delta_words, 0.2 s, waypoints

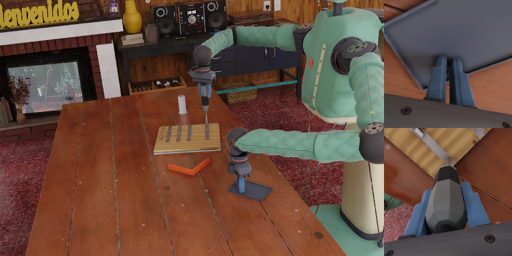R 9 714 2088, 0 100 -1, -83 0 56, 34. L 116 884 1449, 0 100 0, 27 0 -96, 6. Camera 1659, -3 39 92, 100 8 0

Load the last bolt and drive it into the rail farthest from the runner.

R down 4 tipaway 0 close 34 L right 1 away 2 close 1
